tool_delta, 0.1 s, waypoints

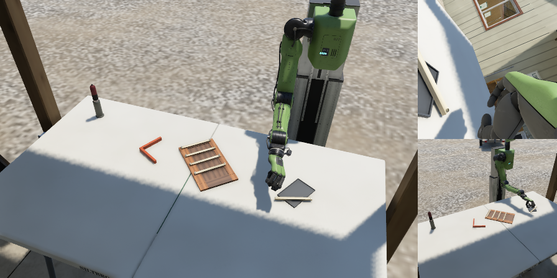R 245 1116 984, -45 78 -43, 25 -35 -90, 7, tips 18 31 106, 18 63 107, 6 44 74, -10 40 66. Base. Camera 1197, -1 65 76, 100 1 0

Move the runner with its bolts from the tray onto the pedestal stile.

R538532489496503494499t500501500i500499500m500500499r500500499 B500500493
